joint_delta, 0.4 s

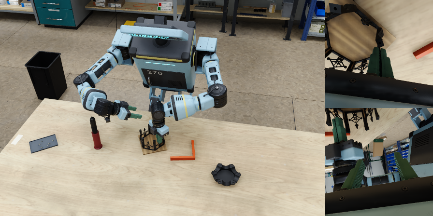R joints 104 30 -68 81 131 -91 -77, 479 -57 970, -55 64 -53, -76 -65 1, 60. L joints 116 22 -97 93 -94 82 35, 513 70 822, -1 0 -100, 59 80 0, 2. Torso joints 369. Base. Camera 1743 414 2098, -75 -20 -64, -23 97 -3

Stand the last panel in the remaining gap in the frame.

L498500498500496498470498 B500500500
